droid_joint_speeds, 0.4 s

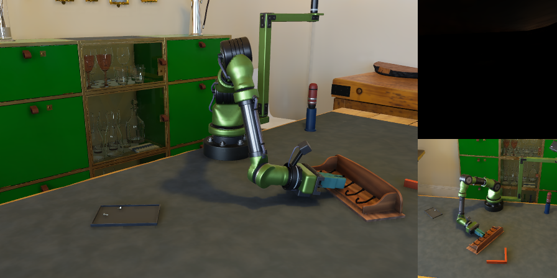R joints 43 57 12 106 52 86 -5, 436 -27 33, 49 85 -19, -87 50 2, 6. Camera 920 -933 443, -71 65 -29, 68 74 0

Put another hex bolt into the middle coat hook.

[-0.01, 0.00, -0.01, 0.00, 0.00, -0.01, 0.01, 0.75]
